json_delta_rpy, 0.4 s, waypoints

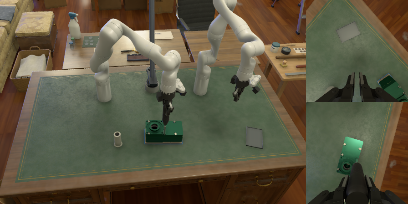R 471 12 283, 1 0 -100, 98 17 1, 36. L 426 405 291, 0 0 -100, 71 -71 0, 10. Camera 1456 -208 1349, -70 10 -71, 12 99 2

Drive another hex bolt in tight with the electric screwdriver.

{"right": {"position": {"x": 0.3, "y": 0.3, "z": -5.7}, "grip": 0.00}}
